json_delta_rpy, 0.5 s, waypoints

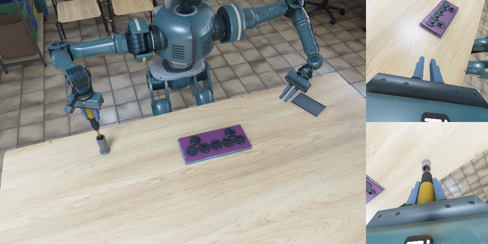R 308 -469 227, 0 0 -100, -42 -91 0, 30. L 359 385 125, 25 -71 -66, -94 -34 0, 15. Base. Camera 1074 -352 1031, -61 20 -77, 31 95 1

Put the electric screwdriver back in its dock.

{"right": {"position": {"x": 1.9, "y": -0.6, "z": -52.0}, "rotation": {"roll": 1.1, "pitch": -0.1, "yaw": -0.3}, "grip": 0.00}, "left": {"position": {"x": -0.1, "y": -0.2, "z": 0.3}, "rotation": {"roll": 0.1, "pitch": 0.0, "yaw": 0.0}}, "base": {"forward": 0.1, "left": -0.2, "turn_left": 0.0}}
